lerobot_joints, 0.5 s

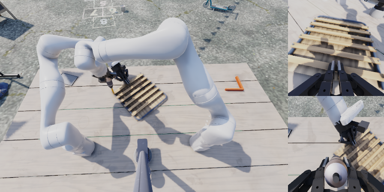R joints 56 44 -21 68 43 67 93, 423 198 205, 43 0 -90, 0 -100 0, 37. L joints -14 74 -46 65 4 77 112, 512 104 48, -53 -53 -66, -76 65 8, 6. Camera -92 -3 811, 52 -2 -85, -4 -100 0
{"right_j1.pos": 55.7, "right_j2.pos": 44.4, "right_j3.pos": -21.4, "right_j4.pos": 68.2, "right_j5.pos": 42.9, "right_j6.pos": 66.6, "right_j7.pos": 92.8, "right_grip.pos": 44, "left_j1.pos": -13.5, "left_j2.pos": 74.5, "left_j3.pos": -46.5, "left_j4.pos": 65.0, "left_j5.pos": 4.0, "left_j6.pos": 77.3, "left_j7.pos": 112.2, "left_grip.pos": 7}

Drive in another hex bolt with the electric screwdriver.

{"right_j1.pos": 55.9, "right_j2.pos": 43.8, "right_j3.pos": -21.4, "right_j4.pos": 68.6, "right_j5.pos": 42.9, "right_j6.pos": 66.7, "right_j7.pos": 92.6, "right_grip.pos": 32, "left_j1.pos": -13.4, "left_j2.pos": 74.6, "left_j3.pos": -46.2, "left_j4.pos": 65.1, "left_j5.pos": 4.2, "left_j6.pos": 77.0, "left_j7.pos": 112.0, "left_grip.pos": 10}
